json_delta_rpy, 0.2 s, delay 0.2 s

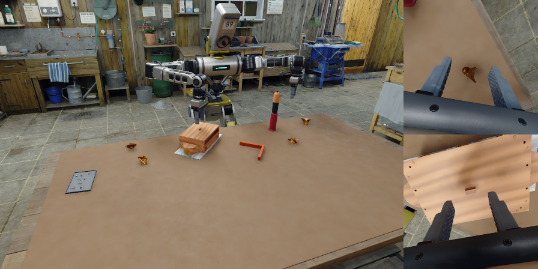R 458 -242 902, 0 0 -100, 75 -66 0, 50. L 330 401 942, 0 0 -100, -71 70 0, 55. Base. Camera 1628 -569 1407, -86 25 -44, 28 96 0

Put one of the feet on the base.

{"base": {"forward": 14.5, "left": 0.0, "turn_left": 0.0}}
